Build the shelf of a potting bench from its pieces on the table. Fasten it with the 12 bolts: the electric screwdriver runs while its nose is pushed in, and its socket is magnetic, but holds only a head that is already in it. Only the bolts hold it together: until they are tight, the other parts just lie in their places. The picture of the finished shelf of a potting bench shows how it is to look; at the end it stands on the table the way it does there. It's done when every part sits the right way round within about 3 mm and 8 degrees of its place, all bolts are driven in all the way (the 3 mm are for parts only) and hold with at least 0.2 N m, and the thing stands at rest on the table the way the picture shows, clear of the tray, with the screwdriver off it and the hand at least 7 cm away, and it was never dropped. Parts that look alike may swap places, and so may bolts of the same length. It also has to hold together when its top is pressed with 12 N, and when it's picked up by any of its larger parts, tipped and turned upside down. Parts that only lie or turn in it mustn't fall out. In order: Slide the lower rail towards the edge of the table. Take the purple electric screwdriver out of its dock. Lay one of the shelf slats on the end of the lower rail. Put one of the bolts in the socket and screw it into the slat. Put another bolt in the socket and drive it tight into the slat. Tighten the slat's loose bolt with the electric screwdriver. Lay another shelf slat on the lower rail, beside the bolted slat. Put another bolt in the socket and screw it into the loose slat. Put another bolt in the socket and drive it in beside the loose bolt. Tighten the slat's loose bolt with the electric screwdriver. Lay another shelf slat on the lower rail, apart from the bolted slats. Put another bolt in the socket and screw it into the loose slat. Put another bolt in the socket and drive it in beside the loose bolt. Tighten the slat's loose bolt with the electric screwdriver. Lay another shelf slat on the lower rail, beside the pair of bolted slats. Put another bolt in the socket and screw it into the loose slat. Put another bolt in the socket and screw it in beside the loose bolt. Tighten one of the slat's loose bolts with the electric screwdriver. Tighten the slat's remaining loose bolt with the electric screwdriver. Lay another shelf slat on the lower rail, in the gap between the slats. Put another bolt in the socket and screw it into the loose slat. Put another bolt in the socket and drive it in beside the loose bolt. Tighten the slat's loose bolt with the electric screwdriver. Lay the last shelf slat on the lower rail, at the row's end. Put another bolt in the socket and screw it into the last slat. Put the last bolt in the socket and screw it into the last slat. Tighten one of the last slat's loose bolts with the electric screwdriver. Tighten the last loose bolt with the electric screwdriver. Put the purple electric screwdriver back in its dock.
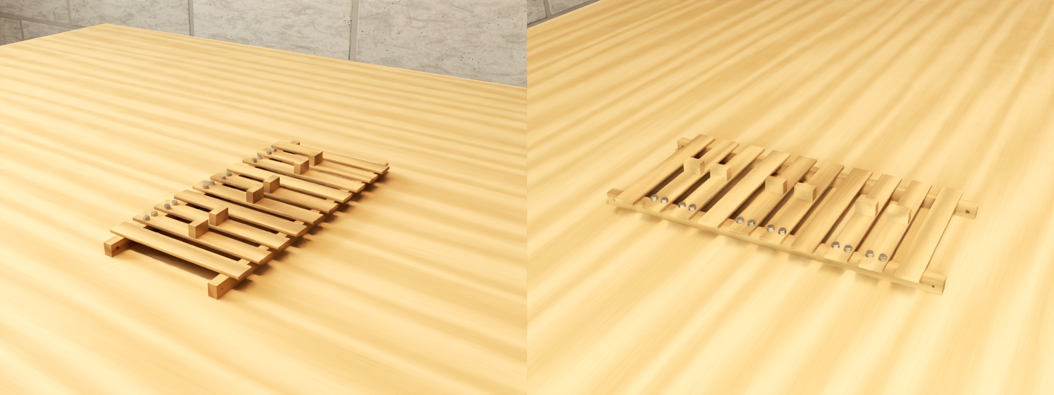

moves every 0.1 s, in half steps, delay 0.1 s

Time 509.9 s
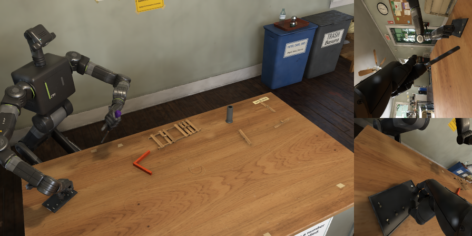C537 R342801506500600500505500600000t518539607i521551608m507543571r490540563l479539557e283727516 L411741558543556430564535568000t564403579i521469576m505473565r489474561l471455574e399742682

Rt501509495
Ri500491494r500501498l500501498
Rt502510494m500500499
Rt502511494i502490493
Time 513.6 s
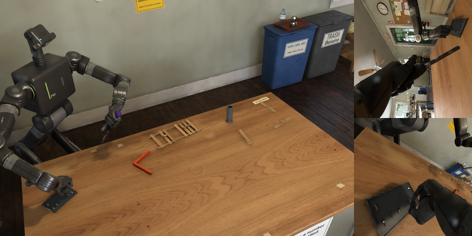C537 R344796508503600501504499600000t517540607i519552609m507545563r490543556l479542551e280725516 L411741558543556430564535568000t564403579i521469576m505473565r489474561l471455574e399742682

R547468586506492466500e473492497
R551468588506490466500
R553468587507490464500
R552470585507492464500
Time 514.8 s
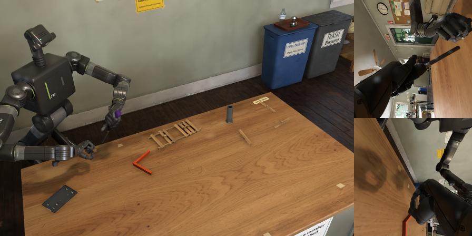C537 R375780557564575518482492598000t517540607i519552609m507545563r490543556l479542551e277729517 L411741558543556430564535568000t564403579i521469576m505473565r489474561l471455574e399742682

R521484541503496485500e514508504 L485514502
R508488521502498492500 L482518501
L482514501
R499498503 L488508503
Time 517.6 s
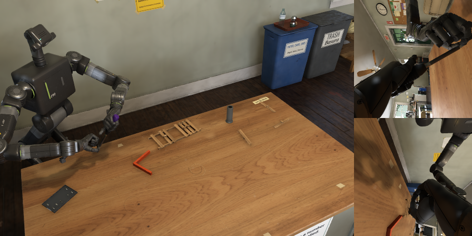C537 R381777566572566522478492597000t517540607i519552609m507545563r490543556l479542551e280732518 L407748558543556430564535568000t564403579i521469576m505473565r489474561l471455574e397746683

hold
hold
L498496504
hold
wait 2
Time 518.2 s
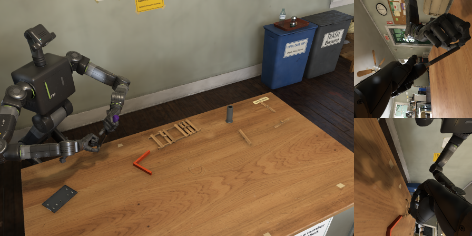C537 R381776566572566522478492597000t517540607i519552609m507545563r490543556l479542551e280732518 L407748559543556430564535568000t564403579i521469576m505473565r489474561l471455574e397747683

hold
L498496504
L496496500
L496496498
L497496495
L500498496
L502498499
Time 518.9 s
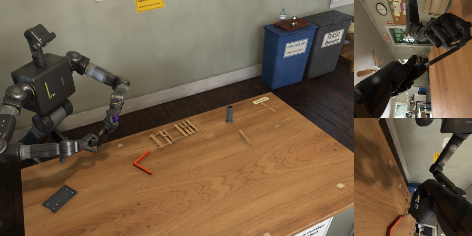C537 R381776566572566522478492597000t517540607i519552609m507545563r490543556l479542551e280732518 L407748558543556430564535568000t564403579i521469576m505473565r489474561l471455574e397747682

L503498501
L505498504
L503498505
L501498509
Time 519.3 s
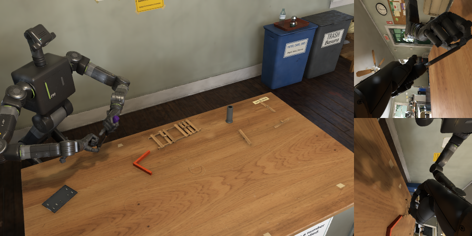C537 R381776566572566522478492597000t517540607i519552609m507545563r490543556l479542551e280732518 L408748557543557430564535568000t564403579i521469576m505473565r489474561l471455574e397746682

L495496507
L494494506
L495494503
L497494502
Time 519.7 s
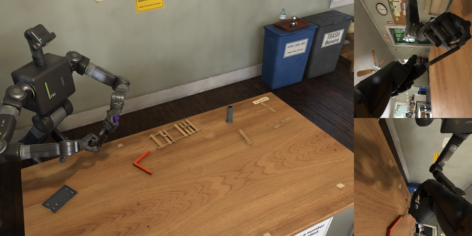C537 R381776566572566522478492597000t517540607i519552609m507545563r490543556l479542551e280732518 L408748558543556430564535568000t564403579i521469576m505473565r489474561l471455574e397747682

L497496499
L499498498
L502498499
L502498503
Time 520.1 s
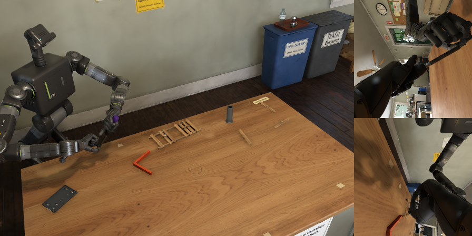C537 R381776566572566522478492597000t517540607i519552609m507545563r490543556l479542551e280732518 L407748558543556430564535568000t564404579i521469576m505473565r489474561l471455574e397747682

L501498506e505496504
L501498509
L498498508
hold
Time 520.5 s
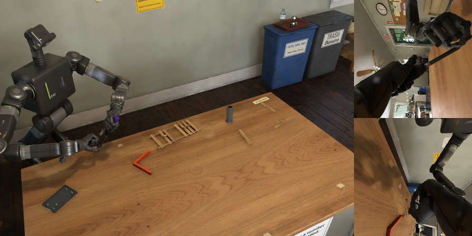C537 R381777566572566522478492597000t517540607i519552609m507545563r490543556l479542551e280732518 L408749558543557430564535568000t564403579i521469576m505473565r489474561l471455574e397746682

L498496504
L497496502
L497496499
hold
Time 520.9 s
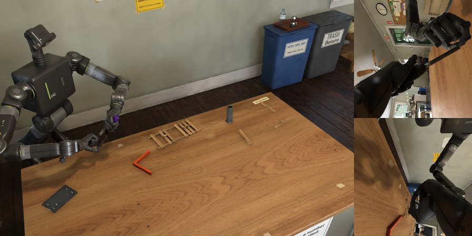C537 R381776566572566522478492597000t517540607i519552609m507545563r490543556l479542551e280732518 L407748558543556430564535568000t564403579i521469576m505473565r489474561l471455574e397746683

hold
hold
L498496504
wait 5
L499496505
L500496507
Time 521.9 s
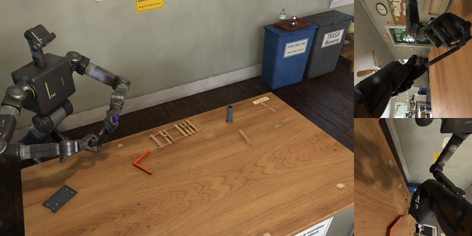C537 R381776566572566522478492597000t517540607i519552609m507545563r490543556l479542551e280732518 L407748558543556430564535568000t564403579i521469576m505473565r489474561l471455574e397746682

L503498505
L504500502
L503498498
L500496496
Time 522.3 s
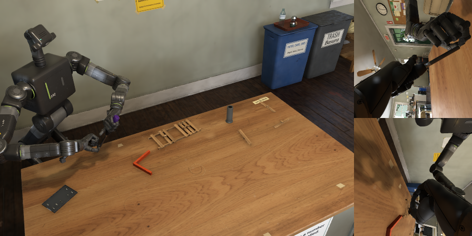C537 R381776566572566522478492597000t517540607i519552609m507545563r490543556l479542551e280732518 L408749558543556430564536568000t564403579i521469576m505473565r489474561l471455574e397746683

L495494496
L493494500
R499498503 L493494504
L492494507
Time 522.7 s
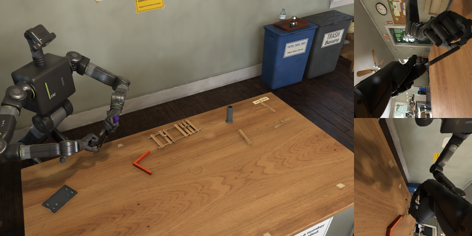C537 R381776566572566522478492597000t517540607i519552609m507545563r490543556l479542551e280732518 L408748557543556430564535568000t564404579i521469576m505473565r489474561l471455574e397746682

L495496507
L498498508
L501498506
L503500505
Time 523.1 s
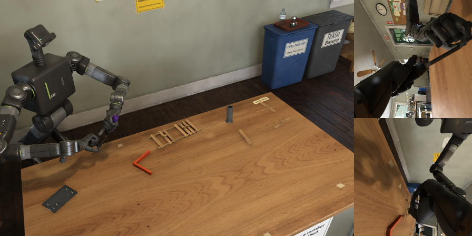C537 R381777566572566522478492597000t517540607i519552609m507545563r490543556l479542551e280732518 L407748558543556430564535568000t564404579i521469576m505473565r489474561l471455574e397746682

L503498501
L502498499
L499496498
L497496499
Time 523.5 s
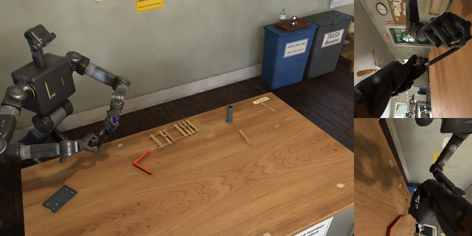C537 R381777566572566522478492597000t517540607i519552609m507545563r490543556l479542551e280732518 L408749558543557430564536568000t564404579i521469576m505473565r489474561l471455574e397747682

R498496504 L496494500
L497494502
L497494506
hold
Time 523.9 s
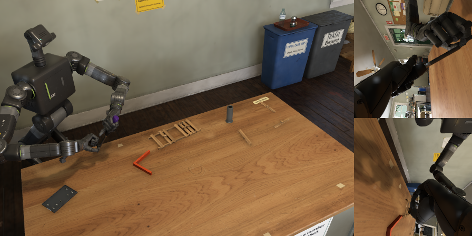C537 R381776566572566522478492597000t517540607i519552609m507545563r490543556l479542551e280732518 L407748557543557430564535568000t564404579i521469576m505473565r489474561l471455574e397746682

L501496506
L503498505
hold
L502500503
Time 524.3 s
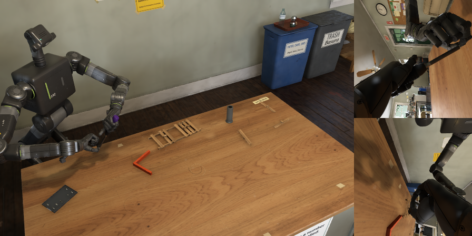C537 R381776566572566522478492597000t517540607i519552609m507545563r490543556l479542551e280732518 L407748558543556430564535568000t564404579i521469576m505473565r489474561l471455574e397746682

Rt503517490 L501498502
L501498502
hold
Ri504483486
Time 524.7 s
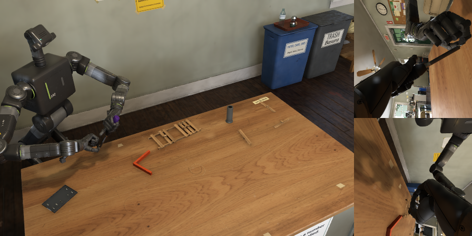C537 R381776566572566522478492597000t517540607i519552609m507545563r490543556l479542551e280732518 L408749558543556430564535568000t564404579i521469576m505473565r489474561l471455574e397747682

hold
hold
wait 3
L495496503
L493494504
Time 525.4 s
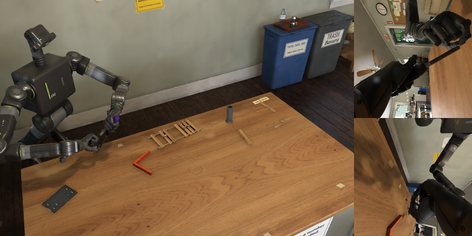C537 R381776566572566522478492597000t517540607i519552609m507545563r490543556l479542551e280732518 L408749558543556430564535568000t564404579i521469576m505473565r489474561l471455574e397747682

L491494501
L495496499
L497496495
L499498494
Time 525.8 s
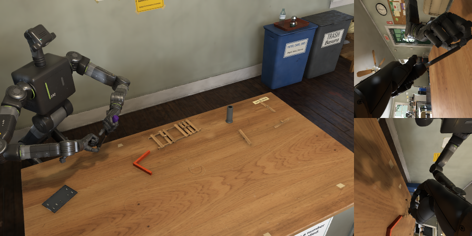C537 R381776566572566522478492597000t517540607i519552609m507545563r490543556l479542551e280732518 L407748557543556430564535568000t565404579i521469576m505473565r489474561l471455574e397747682

L501498497
L501500502
L502500508
L502498511
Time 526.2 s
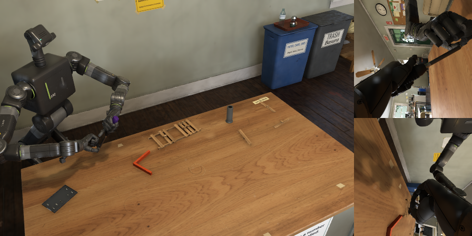C537 R381776566572566522478492597000t517540607i519552609m507545563r490543556l479542551e280732518 L407748556543557430565535568000t565404579i521470576m505473565r489474561l471455574e397746681

L499496510
L497494506
L496494505
L495496503
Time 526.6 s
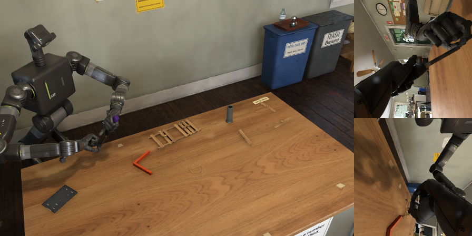C537 R381776566572566522478492597000t517540607i519552609m507545563r490543556l479542551e280732518 L407748558543557430564535568000t564404579i521469576m505473565r489474561l471455574e397747682

L497496499
L498496497
L501498497
hold
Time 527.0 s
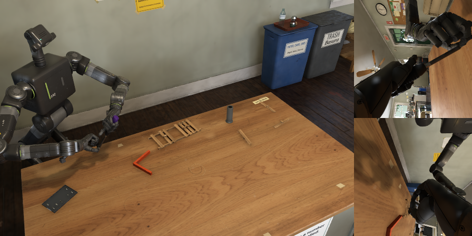C537 R381776566572566522478492597000t517540607i519552609m507545563r490543556l479542551e280732518 L407748557543557430565535568000t565404579i521469576m505473565r489474561l471455574e397747682

hold
L499498505
L500498507
L500498507
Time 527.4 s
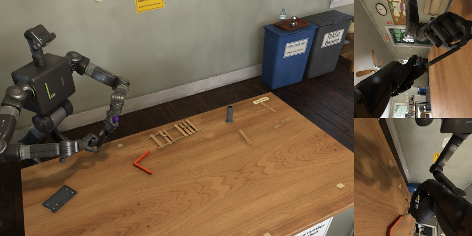C537 R381776566572566522478492597000t517540607i519552609m507545563r490543556l479542551e280732518 L407748557543557430565535568000t565404579i521469576m505473565r489474561l471455574e397746681

L499496505
L498496504
L497496502
L497496499
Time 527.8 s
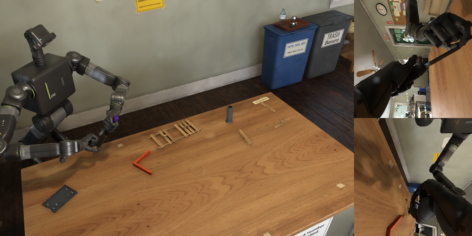C537 R381776566572566522478492597000t517540607i519552609m507545563r490543556l479542551e280732518 L407748558543557430564535568000t564404579i521469576m505473565r489474561l471455574e397747682

hold
L497496499
hold
hold
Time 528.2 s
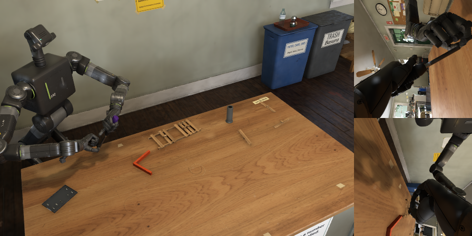C537 R381776566572566522478492597000t517540607i519552609m507545563r490543556l479542551e280732518 L407748557543557430565535568000t565404579i521470576m505473565r489474561l471455574e397747682

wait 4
L498496504498500501500
R499498503503494501500 L496498505496506500500e503498505
R498498501507486500500 L495498503491512501500
R500498500512480500500 L496496500487518501500
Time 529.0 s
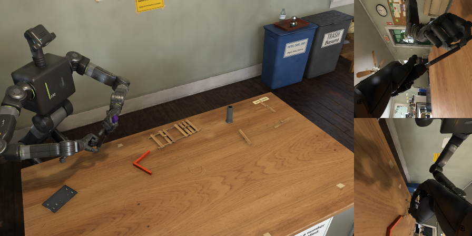C537 R381776566572566523477491597000t517540607i519552609m507545563r490543556l479542551e280732518 L406748557542556428566535566000t565404579i521470576m505473565r489474561l471455574e397746682

R502498499516476500500 L495494499485522502500
R502498499516474500500 L492492498484526500500
R500498500516472500500 L491492496483526498500
R500498500514474501500t503516490 L489492497484524500500
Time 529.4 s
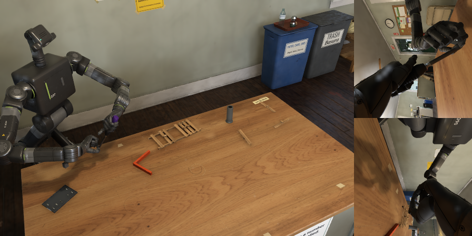C537 R381776566567563540463482591000t517540607i519552609m507545563r490543556l479542551e285736519 L405747556531549418575541553000t564404579i521469576m505473565r489474561l471455574e395750681

R498498501514478501500e535524517 L490492499487520501500
L496490500491512501500
hold
hold
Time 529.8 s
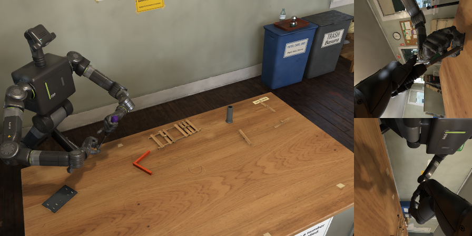C537 R380776566560559554450474583000t518540607i519552609m507545563r490543556l479542551e291740522 L403746555519540411581545538000t565404579i521470576m505473565r489474561l471455574e391754676

L499496503
L499496503
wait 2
L499496503
L499498503
hold
R500500504t502509495i502490493
Rt500501500i500499500
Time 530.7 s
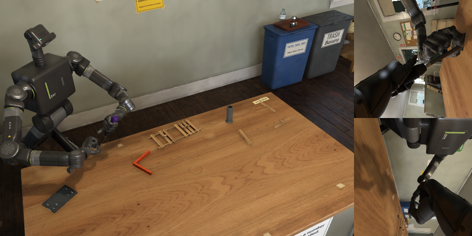C537 R380776566560559554450474583000t518540607i519552609m507545563r490543556l479542551e291740522 L403747555519540410581545537000t565404579i521470576m505473565r489474561l471455574e391754676

Rt500499500i500501500
Rt500498500i500502500
Rt500497500i500503500
Rt500497500i500503500
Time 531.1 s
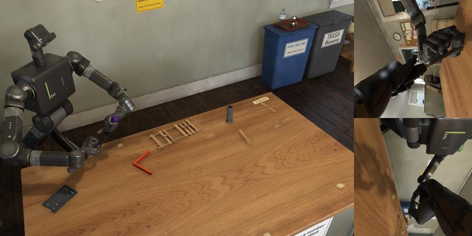C537 R380777567560559554450474583000t518539607i519553609m507545563r490543556l479542551e291740522 L403747555519540410581545537000t565404579i521470576m505473565r489474561l471455574e391754676

Rt500493501i499507500m500499504r500498502l500499501
Rt500493500i499506499m500498507r500499504l501498505
Rt500496499m500498508l500498504
Rt500501499m500500506r500499507l501498504
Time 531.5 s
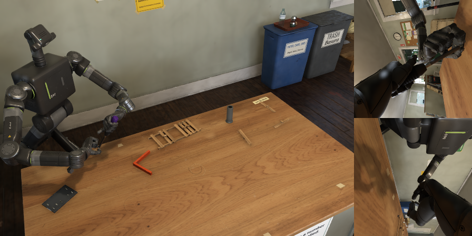C537 R381777567560559554450474583004t518533607i518559608m507544566r490542558l479541552e291740522 L403746555519540410581545537000t565404579i521470576m505473565r489474561l471455574e391754676

Rm500500504l500499504
Rl500499504
Rm499500502r500500502l500500503
hold
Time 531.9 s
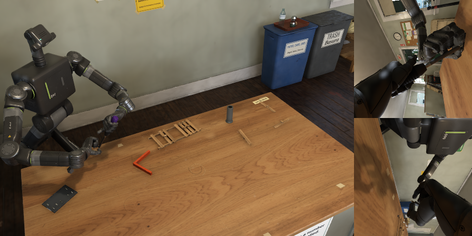C537 R381777567560559554450474583004t518533606i518561608m507543573r490541565l479539558e291740522 L403746555519540410581545537000t565404579i521470576m505473565r489474561l471455574e391754676

hold
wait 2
B503504504
B512513516
B522525530
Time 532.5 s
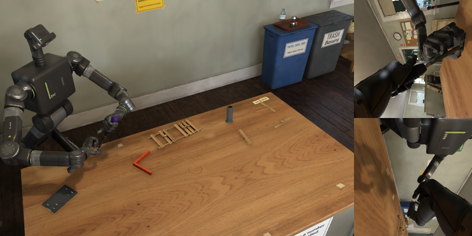C537 R381776567560559555450474583003t518534606i518561608m506543574r490541566l479539559e292740522 L404746555520540410581545538000t565404579i521469576m505473565r489474561l471455574e391754677

B531535542
L512502509501502502500 B534541547
L505498504 B534540546
B528533539
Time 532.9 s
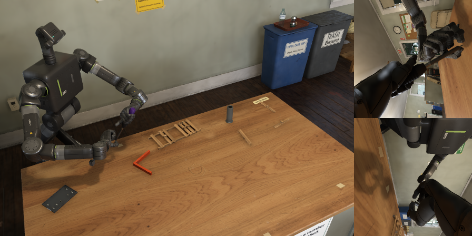C537 R406777584553559561441474577003t518534606i518561608m506543574r490541566l479539559e322740530 L429747575529540413576545546000t565404579i521469576m505473565r489474561l471455574e403754694

B519521526
hold
hold
hold
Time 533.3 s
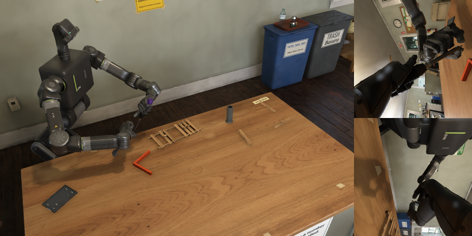C537 R423777599548559564436474572003t518534606i518561608m506543574r490541566l479539559e342740537 L448746592535540415573545551000t565404579i521469576m505473565r489474561l471455574e412754708

hold
hold
hold
hold
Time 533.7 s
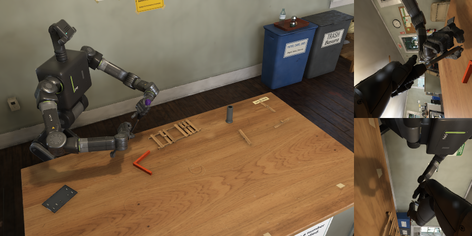C537 R421777597549559565436474572003t518534606i518561608m506543574r490541566l479539559e342740537 L446746590535540416573545552000t565404579i521469576m505473565r489474561l471455574e411754707

hold
hold
hold
hold
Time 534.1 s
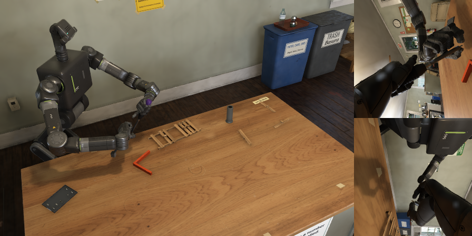C537 R421777597549559565436474572003t518534606i518561608m506543574r490541566l479539559e342740537 L446746590535540415573545552000t565404579i521469576m505473565r489474561l471455574e411754707

hold
hold
hold
hold
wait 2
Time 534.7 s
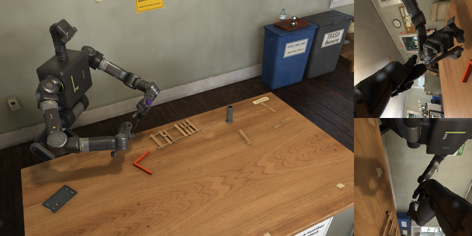C537 R422777597549559565436474572003t518534606i518561608m506543574r490541566l479539559e342740537 L446746590535540415573545552000t565404579i521469576m505473565r489474561l471455574e411754707

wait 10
R496500500 L499494503
R488504500 L506486506
R481504495e482510497 L513476511502498499500
R481492483499504503500 L518466522503494494500
R490484478498512508500 L519462533507488489500
